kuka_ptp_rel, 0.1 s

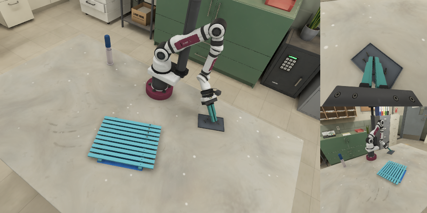R joints -103 45 140 -158 57 -11, 27 384 28, 33 62 -71, 88 -47 0, 6. Camera 809 436 902, -59 -30 -75, -54 84 9

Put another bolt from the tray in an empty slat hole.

PTP_REL {A1 0.87, A2 -2.66, A3 0.15, A4 3.87, A5 -3.62, A6 -1.49}
GRIP(0.2)
